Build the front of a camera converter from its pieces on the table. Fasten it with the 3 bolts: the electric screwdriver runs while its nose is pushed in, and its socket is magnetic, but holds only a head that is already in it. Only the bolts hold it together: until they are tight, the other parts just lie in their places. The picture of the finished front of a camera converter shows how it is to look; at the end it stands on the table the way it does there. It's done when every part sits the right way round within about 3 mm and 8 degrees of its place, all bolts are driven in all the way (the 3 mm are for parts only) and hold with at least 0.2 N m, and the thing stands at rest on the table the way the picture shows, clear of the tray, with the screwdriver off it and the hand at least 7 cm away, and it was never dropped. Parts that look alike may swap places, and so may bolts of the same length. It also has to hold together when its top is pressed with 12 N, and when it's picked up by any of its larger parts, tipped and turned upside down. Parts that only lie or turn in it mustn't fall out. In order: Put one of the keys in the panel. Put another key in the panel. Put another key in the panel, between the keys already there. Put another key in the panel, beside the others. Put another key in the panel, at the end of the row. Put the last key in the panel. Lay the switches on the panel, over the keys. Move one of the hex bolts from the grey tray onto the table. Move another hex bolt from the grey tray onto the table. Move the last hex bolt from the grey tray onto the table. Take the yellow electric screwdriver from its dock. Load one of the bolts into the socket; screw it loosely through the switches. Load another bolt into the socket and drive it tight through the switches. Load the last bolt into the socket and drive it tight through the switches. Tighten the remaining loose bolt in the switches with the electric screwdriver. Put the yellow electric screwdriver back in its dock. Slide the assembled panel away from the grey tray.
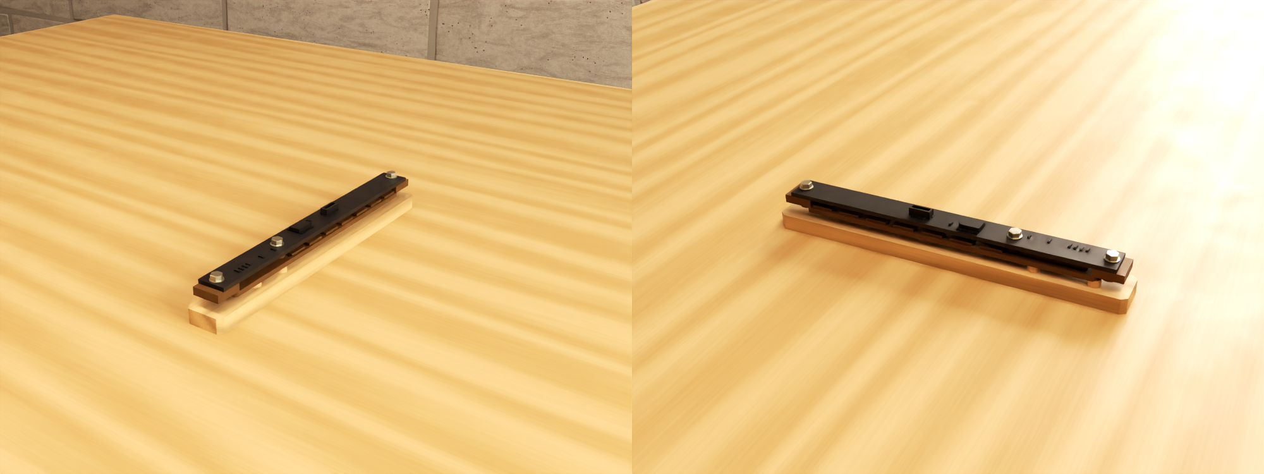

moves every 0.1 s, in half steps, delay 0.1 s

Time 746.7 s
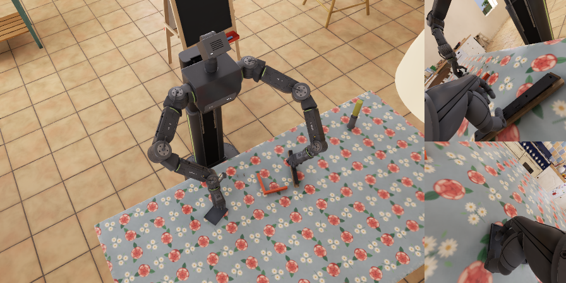C553 R482935473491598518544521413012t514522591i514557592m506536562r492534555l482533550e415842494 L585923524495600500600505505012t514478591i514443592m505464563r492466555l482467550e591843583

R498508496
R496502490
R494500488
R494498488
R496492490
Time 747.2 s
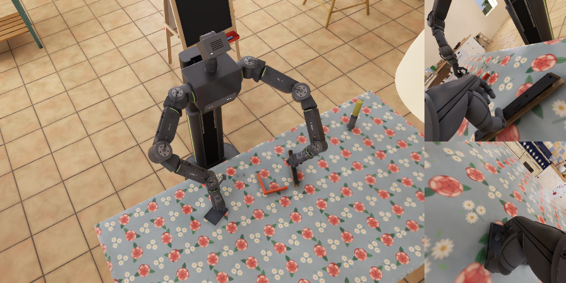C553 R482936471491598519544521413012t514522591i514557592m506536562r492534555l482533550e416843494 L585923524495600500600505505012t514478591i514443592m505464563r492466555l482467550e591843583

R496484494
R496478496498500498500
R494474496494500498500
R490470488484500493500
R487468476476500489500e470492507
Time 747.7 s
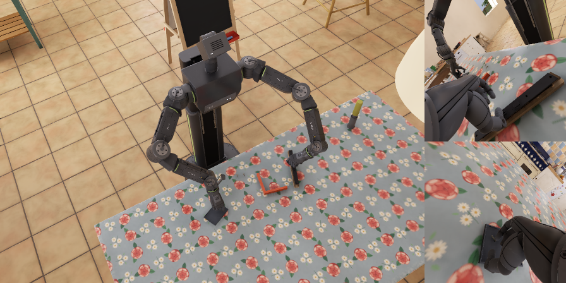C553 R481933469492598516544518412012t514522591i514557592m506536562r492534555l482533550e414841495 L585923524495600500600505505012t514478591i514443592m505464563r492466555l482467550e591843583

R485470465472500485500
R485472463474500485500
R487478472478500489500
R491484482484500491500
hold
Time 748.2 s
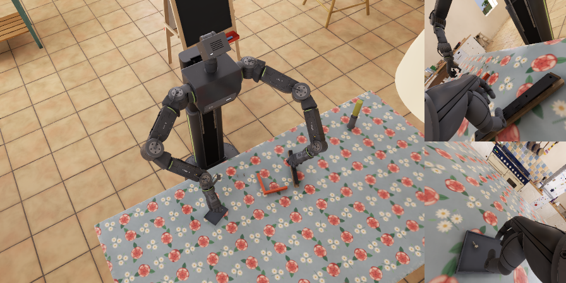C553 R478927461501600498545498411012t514522591i514557592m506536562r492534555l482533550e406840497 L585923524495600500600505505012t514478591i514443592m505464563r492466555l482467550e592844583

R498496498
hold
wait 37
R502502504500502500500t500503500i500496500
R510512508500512500500t500502499i500498499l500500499
R520524515498524500500t501506498i501494497m500500498r500500499l500500498
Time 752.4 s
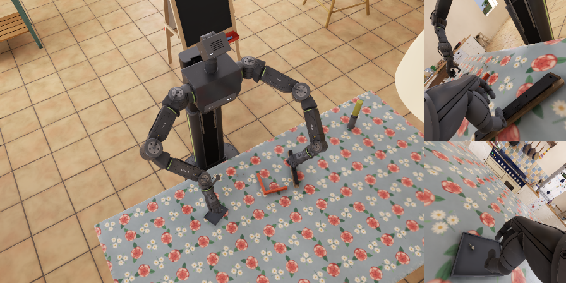C553 R478927460502600496544495410010t514523591i514555592m506536562r492534555l482533550e405841497 L585923524495600500600505505012t514478591i514443592m505464563r492466555l482467550e591844583

R527534521498536500500t501510496i502490495m500500497r500500497l501500498
R529540523498540500500t501512495i502489495l501500498
R523538519500532500500m500500497l501500498e554534494
R516530513500520500500t500494503i499507504m500500502r500500502l500500501
R508524506i498508505m500500502r500499502
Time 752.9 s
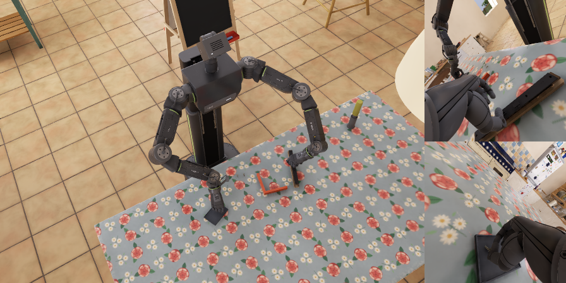C553 R484934464501600495521495402000t515534586i516545587m506536559r492534552l483533548e414849496 L585923524495600500600505505012t514478591i514443592m505464563r492466555l482467550e591844583

R502520504r500500502
R500518502m500500502r500500501l500500501
R498514502r500500501
R498508502
hold
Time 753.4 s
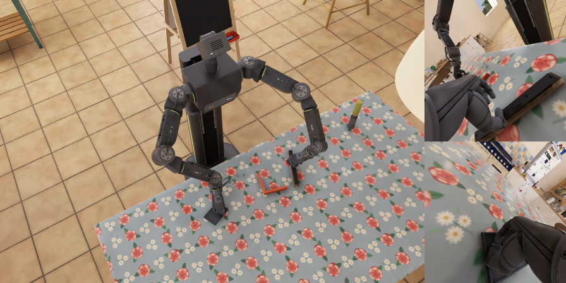C553 R484938464501600495519495402006t515526590i515552592m506536562r492534555l482532550e418851496 L585923524495600500600505505012t514478591i514443592m505464563r492466555l482467550e591843583

R498504502
Rt499499501
hold
Rt499499502
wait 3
R498502502t500498501
Rt500503500i500496500
Rt500504500i500495500
Ri501495500
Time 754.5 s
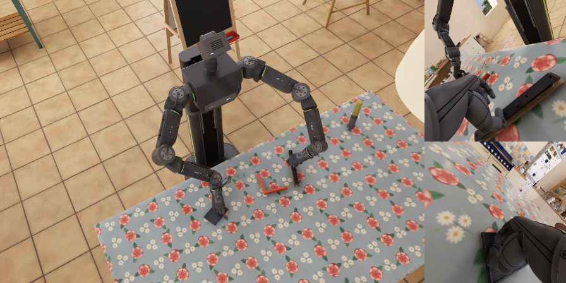C553 R484939465501600495519495402004t514528590i515551592m506536563r492534555l482532550e418852496 L585923524495600500600505505012t514478591i514443592m505464563r492466555l482467550e591844583

Rt501503500i501495500
Rt501503500i501495500
Ri501495500
Rt500503500i500497500
Rt501500499i500499499
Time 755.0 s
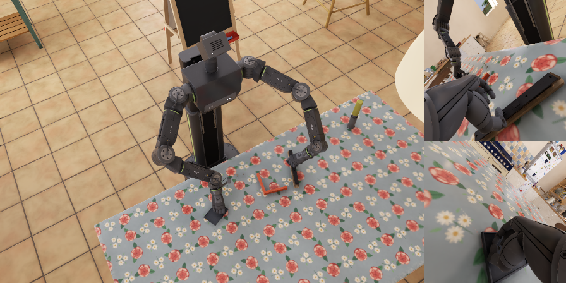C553 R484939464501600495519495402000t514532590i516544592m506536563r492534555l482532550e417852496 L585923524495600500600505505012t514478591i514443592m505464563r492466555l482467550e591843583

Rt501503498i500497498m500500498r500500498l500501499
Rm500500497l500500498
Ri501496498r500500497
Rt501503499m500500497l501500498
Rm500500497r500500498l501500498
R500500504r500500498
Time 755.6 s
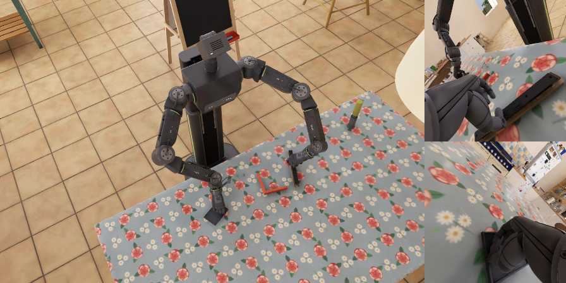C553 R484939464501600495519495402000t514532590i517544591m506536559r492534552l483533547e417852496 L585923524495600500600505505012t514478591i514443592m505464563r492466555l482467550e591843583

Rm500500497r500500498l500500498
Rr500500498
Rm500500498r500501498
Rm500501498l500501499
hold
R498498502r500501499
R498486504l500501499
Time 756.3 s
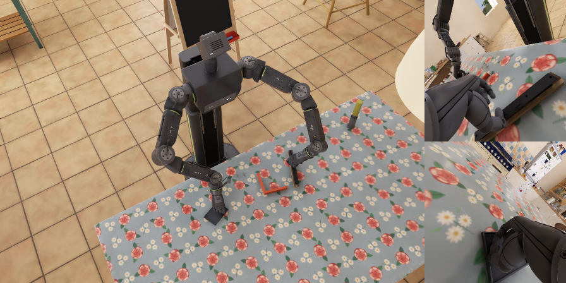C553 R484939465501600495519495402000t514532590i517544591m506537554r492534549l482534545e417852496 L585923524495600500600505505012t514478591i514443592m505464563r492466555l482467550e591843583

R500474508
R503468520500496500500
R507470536500492500500
R512478564500486500500e496492498
R517486589500480500500
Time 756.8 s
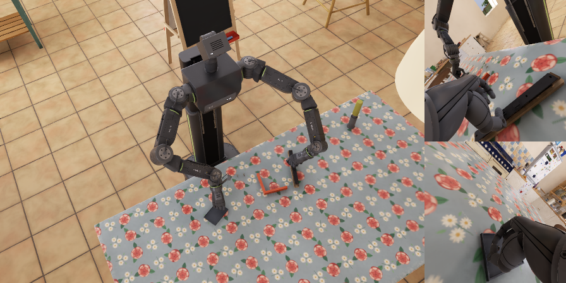C553 R485934468501600495521495402000t515532590i517543591m506537554r492535548l482535544e415850496 L585923524495600500600505505012t514478591i514443592m505464563r492466555l482467550e591843583

R520492607500476500500
R524494615500474500500e512512500
R526498617500474500500
R526504615502476500500
R525508603502478500500
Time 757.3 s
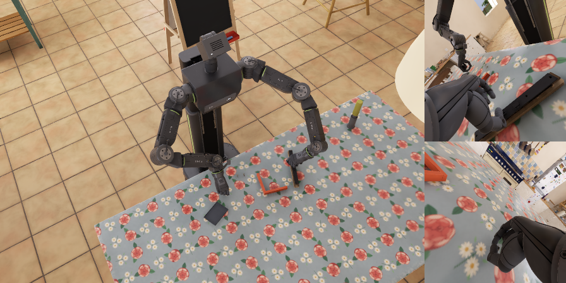C553 R490932490502600494538494407000t515532590i517543591m506537554r492535548l482535544e417851496 L585923524495600500600505505012t514478591i514443592m505464563r492466555l482467550e591844583

R523508587502480500500e534524501
R518510563500484500500
R511514542500490500500
R505516524500494500500
R500516512
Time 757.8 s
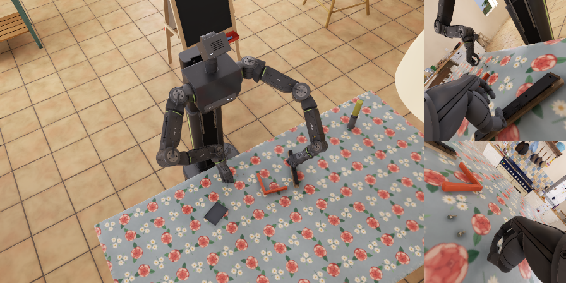C553 R495934507502600495550495414000t515532590i517543591m506537554r492535548l482535544e423857497 L585923524495600500600505505012t514478591i514443592m505464563r492466555l482467550e592844583

R500516506
R498516502
R498516502
R498514502
R500510502
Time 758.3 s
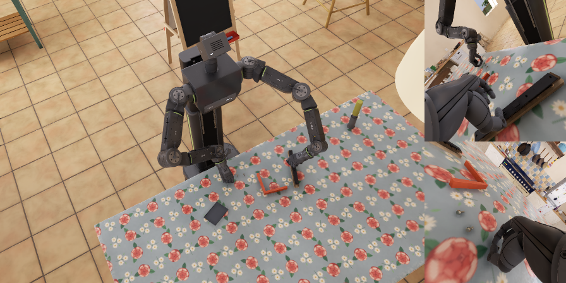C553 R495938509502600495551495414000t515532590i517543591m506537554r492535548l482535544e424859497 L585923524495600500600505505012t514478591i514443592m505464563r492466555l482467550e592844583

hold
hold
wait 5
Rt500502499i500498499
Rt500501500i500499500
Rt500499500i500501500
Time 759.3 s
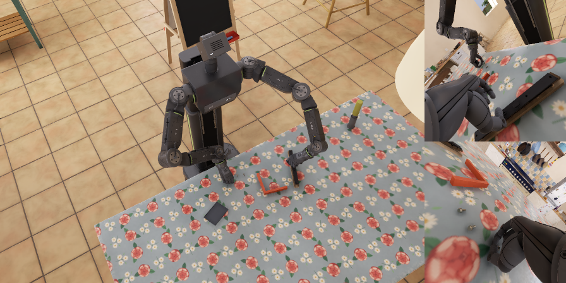C553 R495939509503600495551495414000t515532590i517543591m506537554r492535548l482535544e424860498 L585923524495600500600505505012t514478591i514443592m505464563r492466555l482467550e591844583

Rt500498500i500502500
Rt500497500i500503500
Rt500497500i500503500
Rt500493501i499508500m500500502r500500502l500500501
Rt500492501m500500505r500498503
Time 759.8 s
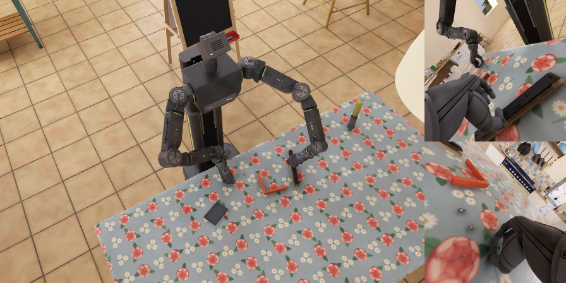C553 R495939509502600495551495414000t515530590i517546591m506537554r492535548l482535544e424860498 L585923524495600500600505505012t514478591i514443592m505464563r492466555l482467550e591844583

Rt500492501r500499505l500498505
Rm500500505
Rt500496501i499501501m499499504l500500503
Rr500500502l500500502
Ri499500500
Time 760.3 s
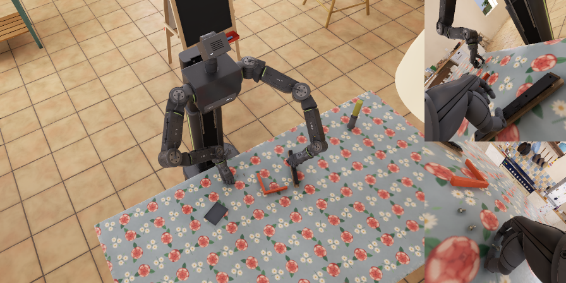C553 R495939509502600495551495414011t515522590i515553591m506537561r492534553l482533548e424860498 L585923524495600500600505505012t514478591i514443592m505464563r492466555l482467550e592844583

Rr500500502
Rt500502500
Ri501497499r499500500
Rt500504499i501496498m500500498r500500497l501500498
Rm500500497
Rt500500501i499502501m500500499r500500499l501500500
Rt500501501m500500502r500500502l500500502
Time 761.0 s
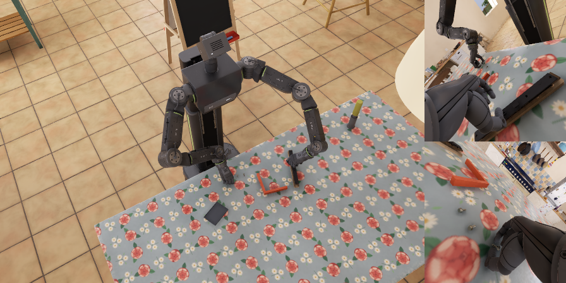C553 R495939509502600495551495414006t515525590i516550590m505536560r492534553l482533548e424860498 L585923524495600500600505505012t514478591i514443592m505464563r492466555l482467550e592844583

Rt500501500m500500502r500500502l500500502
Rt500501500m500500502
Rt500500501m500501501r500500501
hold
hold
hold
hold
hold
Rt500499500
hold
hold
hold
hold
Rt500499501
hold
hold
hold
hold
hold
hold
hold
hold
Rt500498501
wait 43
Rt499498500
hold
hold
Rt500499500
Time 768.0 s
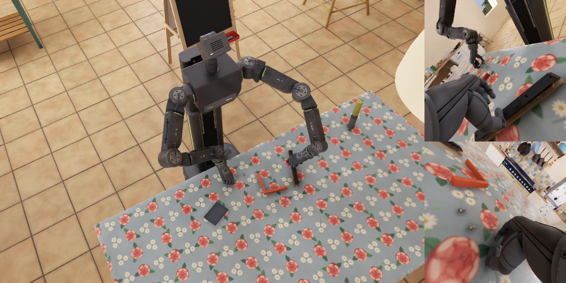C553 R495939509502600495551495414008t514525590i515553592m505537562r492534556l482533550e424860498 L585923524495600500600505505012t514478591i514443592m505464563r492466555l482467550e591844583

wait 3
Rt501500500
R498498500
R498484500e500486494
R498466500t500501500
R502444504500498500500
R506430508500494500500t500499501i500502500
R506442508500480500500t500497501i500503500e488460488
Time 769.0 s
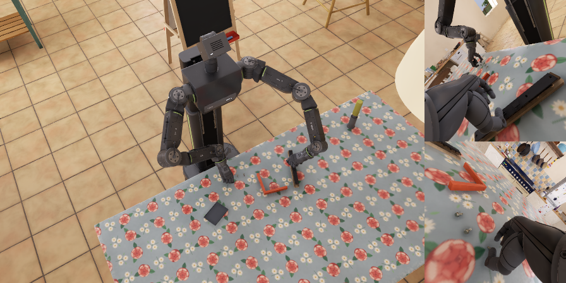C553 R495934509503600496551495414008t515525590i515554592m505537562r492534556l482533550e423857497 L585923524495600500600505505012t514478591i514443592m505464563r492466555l482467550e591844583

R504468506500466500500
R502490504500458500500
R500498502500454500500
R498498502500452500500e476466497
R498498502500452500500
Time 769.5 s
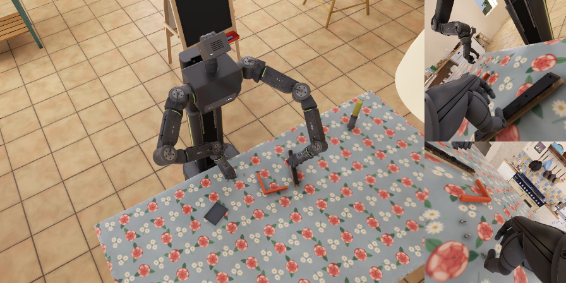C553 R496927510503600496570495429012t515522591i515557592m505537562r492534556l482533550e419850495 L585923524495600500600505505012t514478591i514443592m505464563r492466555l482467550e592844583

R500498502500454498500e470480503
R500500502502454498500
R500500502502454500500
R498500500500452500500e484482499
R500498500500452500500
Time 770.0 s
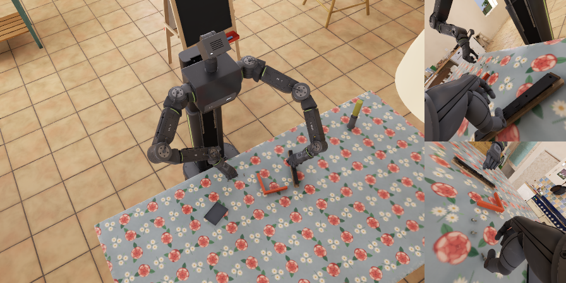C553 R496927510505600498591495459012t515522591i515557592m505537562r492534556l482533550e414845495 L585923524495600500600505505012t514478591i514443592m505464563r492466555l482467550e591843583

R500498502500452500500
R502498502500454500500
R500500502500454500500
R500500502502454500500
R500498500502454500500
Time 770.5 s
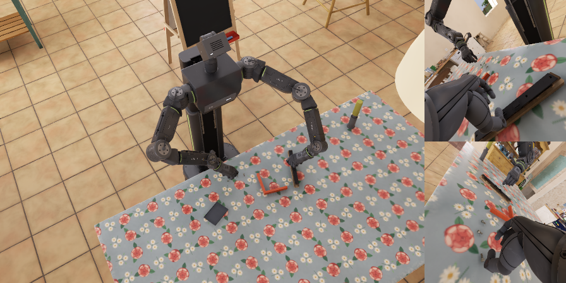C553 R497927510505600499600495494012t515522591i515557592m505537562r492534556l482533550e415838494 L585923524495600500600505505012t514478591i514443592m505464563r492466555l482467550e591844583

R502498502500452500500
R502498502500454500500
R502500502500458500500
R504498502500466500500e542478495
R502500502500472500500
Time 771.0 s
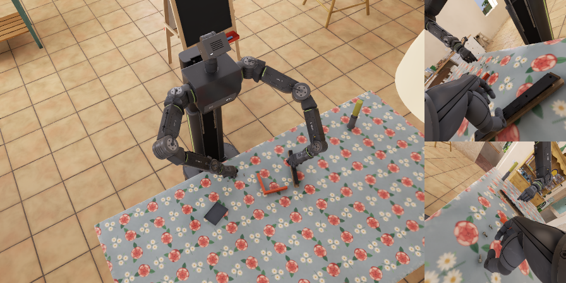C553 R497927510506600502595494529012t515522591i515557592m505537562r492534556l482533550e426829491 L585923524495600500600505505012t514478591i514443592m505464563r492466555l482467550e591844583

R498500504500472502500e516500499
R498500502500466502500
R498502502500458502500
R500502502500454500500
R502500502500452500500e518516499
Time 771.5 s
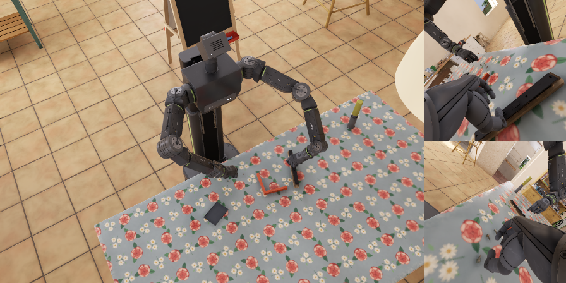C553 R497928511505600503585494553012t515522591i515557592m505537562r492534556l482533550e430828491 L585923524495600500600505505012t514478591i514443592m505464563r492466555l482467550e591844583

R502500502500454500500
R500500502500454500500e508530500
R500500502500454500500e506536500 Le496502494
R500500502500452500500e504540502
R500498502500452500500e510538502
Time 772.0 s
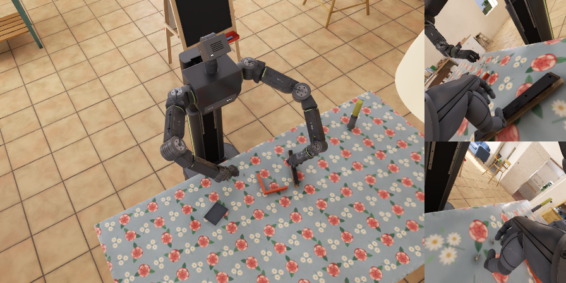C553 R498928511503600505560494579012t515522591i515557592m505537562r492534556l482533550e433833491 L585923524495600500600505505012t514478591i514443592m505464563r492466555l482467550e592844584

R498504504500454500500
R500502504500454500500
R502500504500454500500
R502500504500452500500
R502500502498452500500
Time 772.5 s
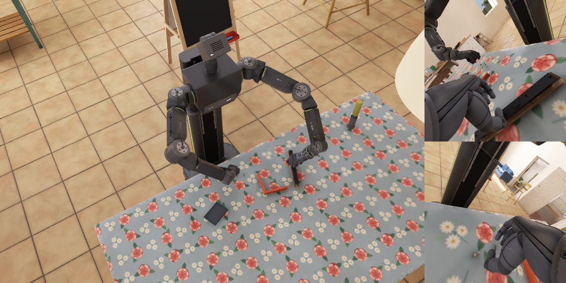C553 R498928511502600506528494596012t515522591i515557592m505537562r492534556l482533550e437838491 L585923524495600500600505505012t514478591i514443592m505464563r492466555l482467550e592844583

R502500504498454500500
R502502504500454500500
R502502504500454500500
R502502504500452500500
R502500504500452500500
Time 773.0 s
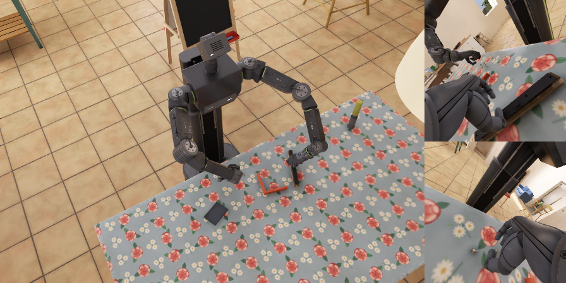C553 R499929512500600506492494600012t515522591i515557592m505537562r492534556l482533550e447840493 L585923524495600500600505505012t514478591i514443592m505464563r492466555l482467550e592844583

R500500504500454500500
R500502504498460500500
R500502502498466500500e540496511
R500500502498478500500
R500498500500486500500
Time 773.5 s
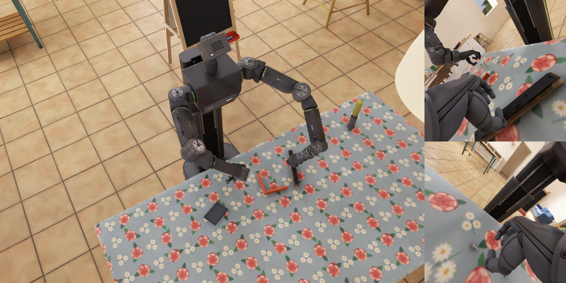C553 R499929512498600505460494591012t515522591i515557592m505537562r492534556l482533550e455840495 L585923524495600500600505505012t514478591i514443592m505464563r492466555l482467550e592844583

R498498502500492500500
R498500502500494500500
R498500502500494500500
R498500502500494500500
R498498502500494500500
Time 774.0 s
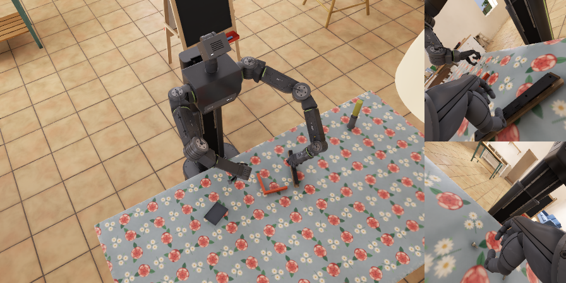C553 R499929512498600505453494588012t515522591i515557592m505537562r492534556l482533550e458840495 L585923524495600500600505505012t514478591i514443592m505464563r492466555l482467550e592844583

R498498502500494500500
hold
R498500500
hold
hold
hold
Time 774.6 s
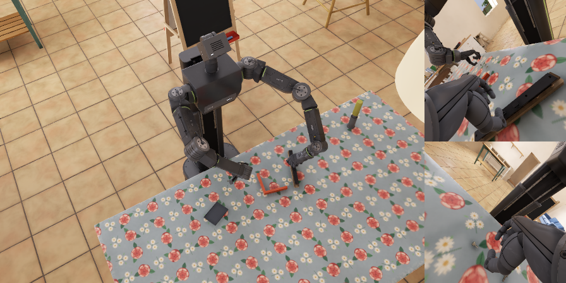C553 R499929512497600505449494586012t515522591i515557592m505537562r492534556l482533550e459840496 L585923524495600500600505505012t514478591i514443592m505464563r492466555l482467550e592844583

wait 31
R494504500500496500500t500501499i500499499
R488516494498490500500t500505498i500495498m500500499r500500499l500500499
R482526489498486500500t500509496i501491496m500500497r500500497l500500498
R480532489498482500500t501513495i502488495
R482528491500486500500t501511496m500500497l501500498
R486524496500492500500i501494498m500500497r500500498l501500498
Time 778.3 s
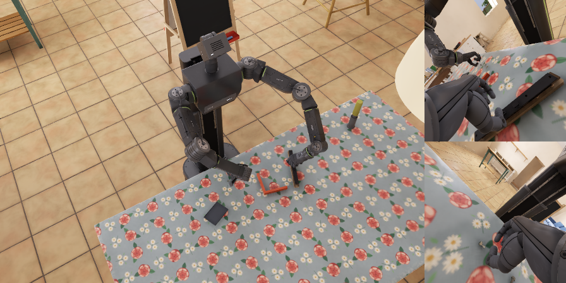C553 R497933511497600504443495582000t515530588i516549588m505537560r492534553l482533548e459842496 L585923524495600500600505505012t514478591i514443592m505464563r492466555l482467550e592844583

R490518498t499492504i498507504m500499503r500500502l500500502
R494516500m500500504r500500502
R496516500
R496516500r500500501
R496512502i500501501r500500501
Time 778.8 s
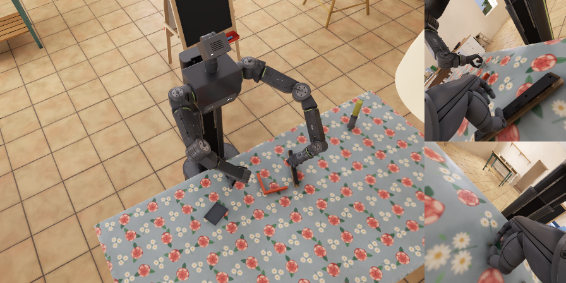C553 R495938510496600505440494580004t514527590i515552591m505536562r492534554l482533550e460845497 L585923524495600500600505505012t514478591i514443592m505464563r492466555l482467550e592843583

R498506502
hold
Rt500500501
hold
Ri499501500
hold
Rt500499501
Rt500500501i500499500
Rt500504501i501495501
hold
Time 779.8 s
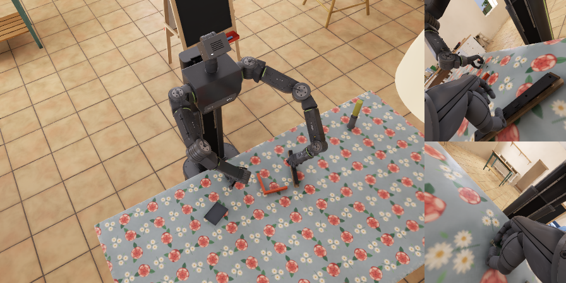C553 R495939510497600504440495580006t515527590i515553591m505537562r492534555l482533550e460846497 L585923524495600500600505505012t514478591i514443592m505464563r492466555l482467550e592844583

Ri501495500
Rt500503500i500495500
Ri500495500
Rt500502500i500495500
Rt500503500
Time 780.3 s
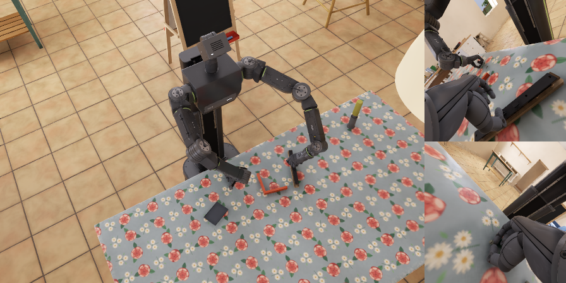C553 R495939510497600504440494580000t515531590i516545591m505537562r492534555l482533550e460846497 L585923524495600500600505505012t514478591i514443592m505464563r492466555l482467550e592844583

Rt500500499i500499499
Rt501503498i501497498m500500498r500500498l500500498
Rm500500497
Rr500500497
Rt500503499m500500497l501500498
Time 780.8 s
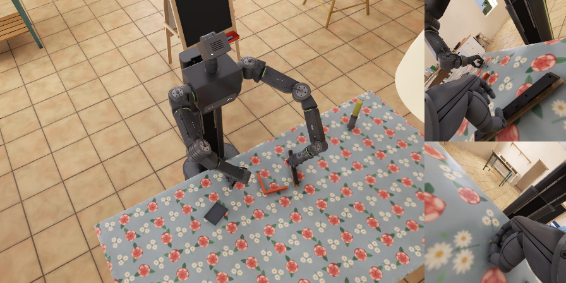C553 R495940510496600504440494580000t515532589i516544591m505537560r492534554l482533548e460846497 L585923524495600500600505505012t514478591i514443592m505464563r492466555l482467550e592844583

Rr500500498
Rm500500497r500500498l501500498
Rr500500498l500500498
Rm500500497r500500498
hold
Rm500501498r500501499l500501499
hold
Rr499501499
Rr499501499l500501499
hold
Rr500501499
hold
Rt501503499
